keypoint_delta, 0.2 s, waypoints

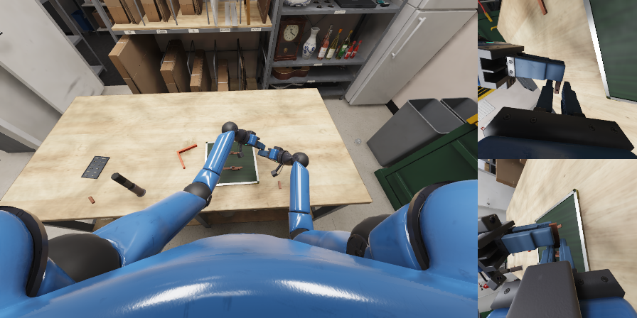R 122 716 468, -62 57 54, 72 69 9, 13. L 118 696 497, 71 70 9, -62 56 55, 20. Base. Camera 848, 0 86 52, 100 0 0

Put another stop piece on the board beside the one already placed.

R500500500509509501491491499 L501502500500499500500499500 B500501500
